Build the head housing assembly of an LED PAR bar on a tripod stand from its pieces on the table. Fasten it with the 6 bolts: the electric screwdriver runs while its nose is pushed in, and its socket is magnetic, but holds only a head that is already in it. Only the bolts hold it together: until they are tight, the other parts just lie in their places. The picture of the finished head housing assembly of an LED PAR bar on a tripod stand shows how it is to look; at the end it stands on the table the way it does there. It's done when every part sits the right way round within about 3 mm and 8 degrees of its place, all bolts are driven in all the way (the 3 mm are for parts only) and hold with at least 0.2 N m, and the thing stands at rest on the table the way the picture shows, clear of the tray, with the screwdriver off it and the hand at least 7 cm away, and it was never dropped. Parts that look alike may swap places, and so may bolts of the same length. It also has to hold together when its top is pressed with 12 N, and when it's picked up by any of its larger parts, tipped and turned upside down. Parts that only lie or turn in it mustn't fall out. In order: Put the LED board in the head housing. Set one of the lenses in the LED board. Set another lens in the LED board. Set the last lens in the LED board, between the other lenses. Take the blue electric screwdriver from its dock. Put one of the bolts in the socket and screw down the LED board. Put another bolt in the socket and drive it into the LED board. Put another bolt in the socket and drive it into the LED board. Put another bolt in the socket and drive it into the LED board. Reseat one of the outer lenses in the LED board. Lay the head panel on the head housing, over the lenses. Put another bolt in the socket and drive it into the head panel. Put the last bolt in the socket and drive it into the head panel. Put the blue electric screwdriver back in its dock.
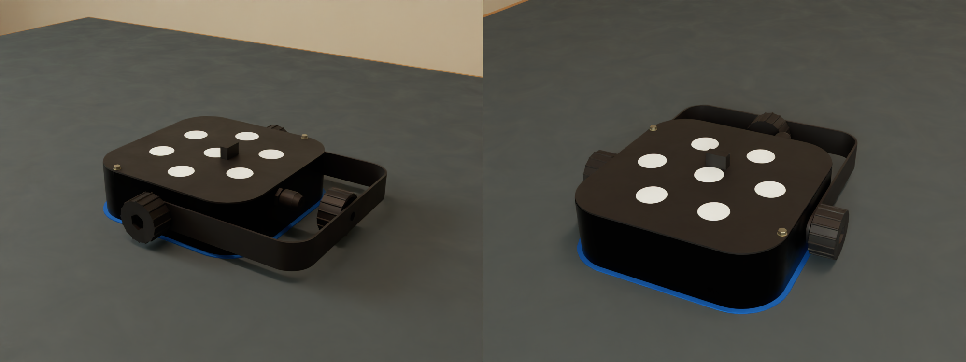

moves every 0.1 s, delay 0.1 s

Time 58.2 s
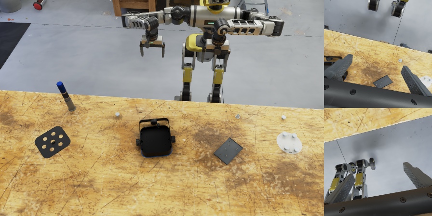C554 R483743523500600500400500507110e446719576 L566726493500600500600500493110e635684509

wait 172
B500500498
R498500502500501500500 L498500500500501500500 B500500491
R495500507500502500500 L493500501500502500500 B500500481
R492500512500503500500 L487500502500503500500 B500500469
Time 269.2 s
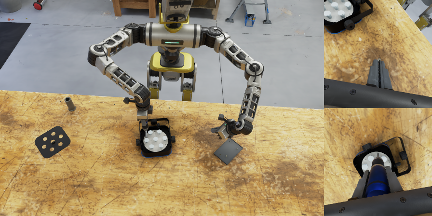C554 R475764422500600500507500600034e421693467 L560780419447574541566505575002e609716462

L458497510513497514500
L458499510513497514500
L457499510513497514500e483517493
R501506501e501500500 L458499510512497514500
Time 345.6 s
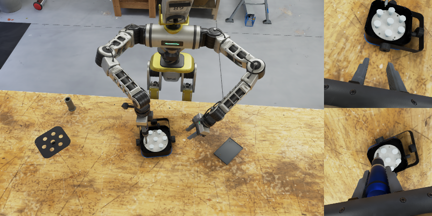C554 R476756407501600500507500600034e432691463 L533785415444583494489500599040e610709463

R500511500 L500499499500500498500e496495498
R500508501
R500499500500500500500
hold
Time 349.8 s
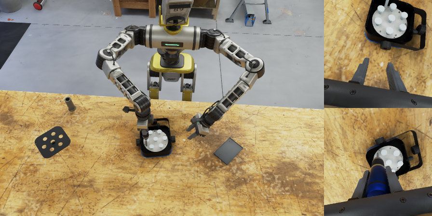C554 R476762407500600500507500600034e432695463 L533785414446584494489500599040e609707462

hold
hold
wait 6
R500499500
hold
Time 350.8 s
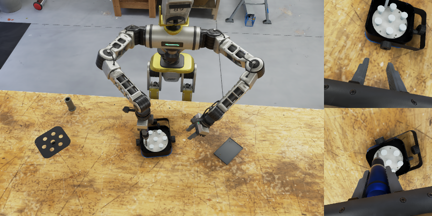C554 R476762407500600500507500600034e432695463 L533785414446584494489500599040e609707462

R500500500
R500502500
R500504500
R500504500
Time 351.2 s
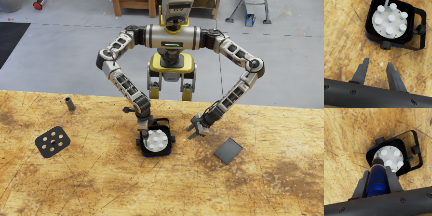C554 R476762407500600500507500600034e432695463 L533785414446584494489500599040e609707462

R500506500
R500507500
hold
R499505501
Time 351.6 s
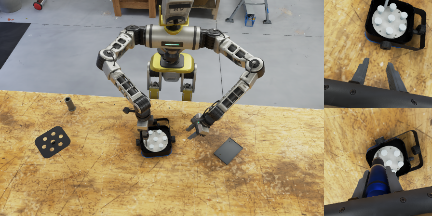C554 R476763407500600500507500600034e432696463 L533785415446584494489500599040e609707462

hold
R500505500
R500505500
hold
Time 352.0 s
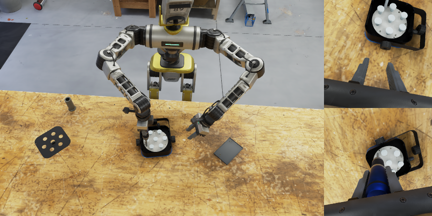C554 R476763407500600500507500600034e432696463 L533785415446584494489500599040e609708462

hold
hold
R500506500
hold
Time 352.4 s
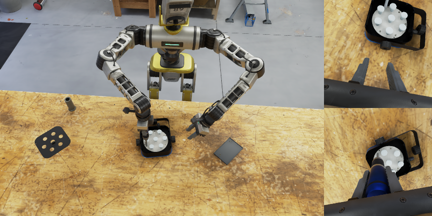C554 R476763407500600500507500600034e432696463 L533785415446584494489500599040e609707462

hold
hold
hold
hold
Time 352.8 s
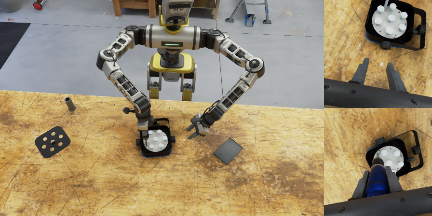C554 R476763407500600500507500600034e432696462 L533785415446584494489500599040e609707462

hold
hold
R500506500
hold
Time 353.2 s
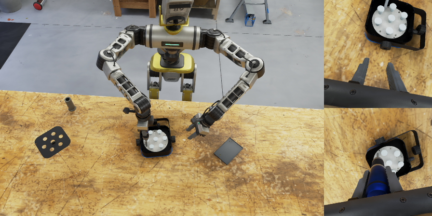C554 R476763407500600500507500600034e432696462 L533785414446584494489500599040e609707462

hold
hold
hold
hold
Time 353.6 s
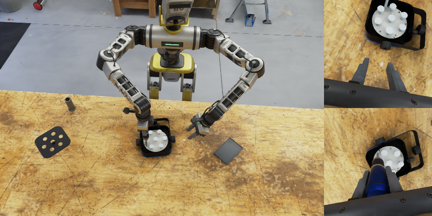C554 R476764407500600500507500600034e432696462 L533785415446584494489500599040e609707462

hold
R500506501
hold
hold
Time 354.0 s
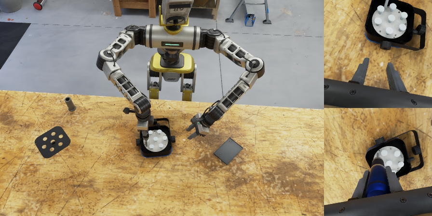C554 R476764407500600500507500600034e432696462 L533785415446584494489500599040e609707462

hold
hold
hold
hold
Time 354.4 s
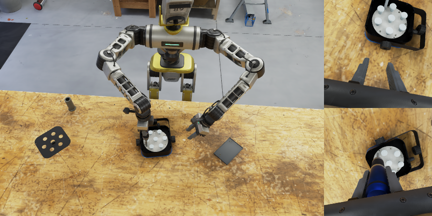C554 R476764407500600500507500600034e432696462 L533785414446584494489500599040e609707462

hold
hold
hold
hold
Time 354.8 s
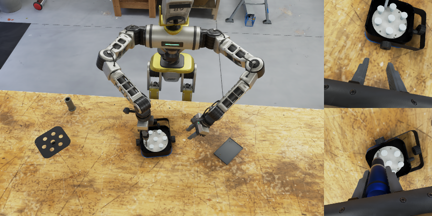C554 R476764407500600500507500600034e432696462 L533785415446584494489500599040e609707462

hold
hold
hold
hold
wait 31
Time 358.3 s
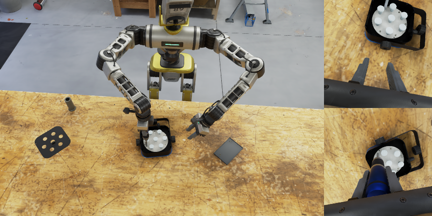C554 R476764407500600500507500600034e432696462 L533785415446584494489500599040e609707462

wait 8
R500504500
R499500500
R499495500
R499490500
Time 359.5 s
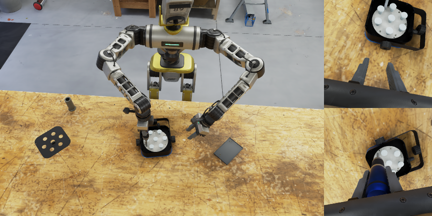C554 R476763407500600500507500600034e432696463 L533785414446584494489500599040e609708462

R500483500
R500478501
R500479501 L499500501500500500496
R497478501 L491498501500500499500
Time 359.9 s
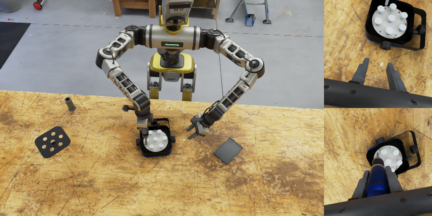C554 R476758407500600500507500600034e432693463 L532785414446584494489500599040e609707462

R493475503 L481496501500499497500
R481474507 L468493501501499496500
R470475511 L459491500501499495500
R462481513 L455492501501498494500
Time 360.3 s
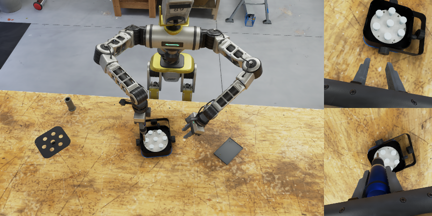C554 R472748408500600500507500600034e428689466 L525783415449586494488499599036e603704459

R459487515e470492521 L454493501500498495500
R457491515 L453496501500498495500
R457494516 L452498500500498495500e448492490
R456497516 L452503500501498495500
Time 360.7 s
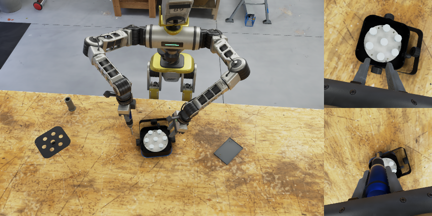C554 R452741415500600500507500600034e412686478 L502781415457590494485499599036e578698451

R456499516 L455509500501499495500
R456500515 L460517500500499495500
R458499514 L466522499500498495500
R462499513 L475525499500498495500
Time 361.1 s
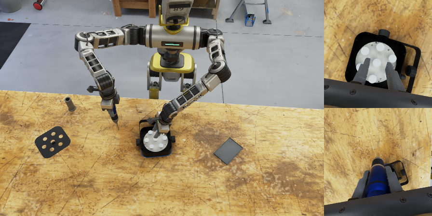C554 R433741421500600500507500600034e400689488 L483786414465593495483499599036e557704450

R468500512 L484525499500499496500
R478501509 L491521499500499498500
R486500505 L495515499
R494499502 L498508499
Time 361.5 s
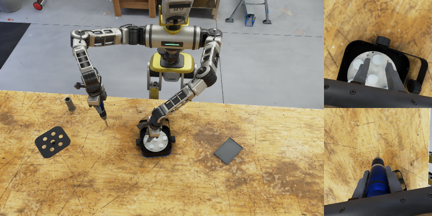C554 R420742426500600500507500600034e395691494 L477796414470595495481499598036e548712451

hold
hold
hold
hold
hold
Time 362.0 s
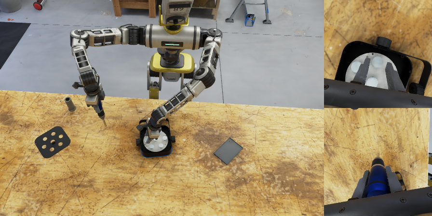C554 R420742426500600500507500600034e395691494 L476797414469595494481500598036e548713451

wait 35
L500501500
L497508499
L495514499e494517502
Re501497501 L496512500
L499507500
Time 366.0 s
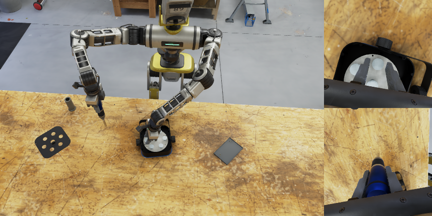C554 R420742426500600500507500600034e395691494 L475800414469595495481499598036e547716452

hold
L500501500
L499500500500500500464
hold
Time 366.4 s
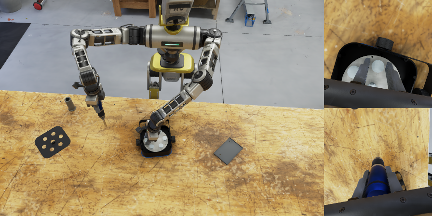C554 R420742426500600500507500600034e395690494 L475802413469595495481500598036e546718452

L500499500
hold
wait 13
L499499501
L498498502
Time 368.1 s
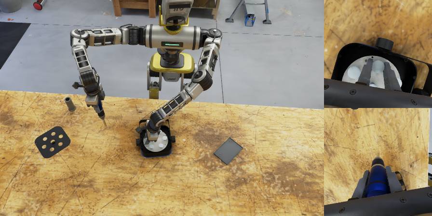C554 R420742426500600500507500600034e395690494 L475802413469595495481499598025e546718452

L499500502
L500503501
hold
hold
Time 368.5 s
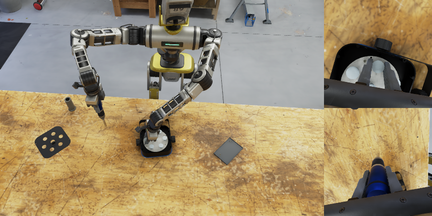C554 R420742426500600500507500600034e395690494 L474802414469595495481500598025e546718452

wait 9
L500501499
L500500499
L500500500
L501500502
L500500501
